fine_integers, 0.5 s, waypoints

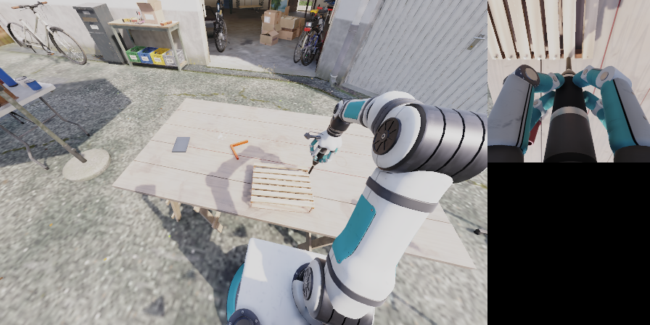R 599 -37 982, -2 4 -100, 68 -73 -5, 29, tips 0 -23 145, 22 -8 145, 14 18 145, -13 17 144, -21 -7 145. Base. Head 13 51. Camera 16 204 1577, 61 14 -78, 22 -97 0
59896,-3710,98175,-28796,-11267,84,2851,0,-2268,14519,2187,-779,14517,1361,1796,14486,-1290,1725,14427,-2057,-697,14489,0,0,0,2244,8932

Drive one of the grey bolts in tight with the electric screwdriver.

60002,-3276,98175,-28911,-11310,-75,1401,100,555,12614,-1608,533,11417,-1139,-1181,11389,1096,-1068,11535,1536,373,11591,2,-48,-3,2235,8931
